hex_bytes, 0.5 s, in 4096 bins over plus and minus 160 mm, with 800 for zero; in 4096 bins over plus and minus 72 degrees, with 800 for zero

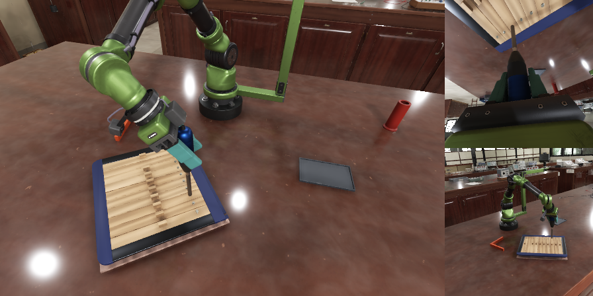R -52 338 367, 57 82 4, -6 0 100, 40. Camera 508, 2 66 75, 100 -2 0

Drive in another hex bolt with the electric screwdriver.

81C7FE828800800800AE5
